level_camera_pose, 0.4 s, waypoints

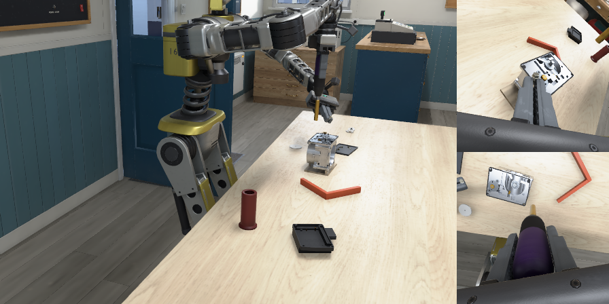R 293 240 1471, 0 100 0, 5 0 -100, 35. L 368 428 1635, 9 40 -91, -93 -29 -22, 3. Base. Camera 1338, 1 33 95, 100 -3 0
R573560618500600500505500400035 L592607659509540409407471478003 B500500500

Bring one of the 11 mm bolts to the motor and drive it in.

R585558637501600500521500402025 L589605650509524403400499491000
